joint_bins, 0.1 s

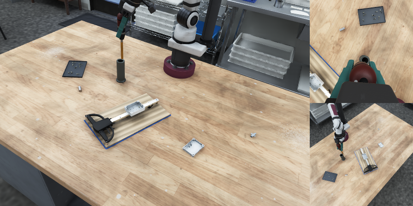R joints 23 -4 122 -35 58 43, 277 -184 1019, 12 -33 -94, -94 -33 -1, 32. Camera 1030 378 1448, -68 -33 -66, -50 86 8

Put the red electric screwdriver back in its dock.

130 130 129 126 126 135 2
